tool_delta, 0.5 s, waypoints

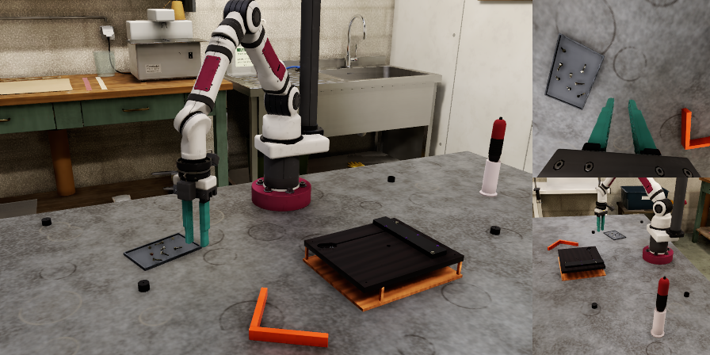R -146 466 914, -1 100 -5, 90 -1 -44, 26. Camera 537, 0 34 94, 100 0 0

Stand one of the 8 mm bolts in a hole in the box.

R536399522502504531500
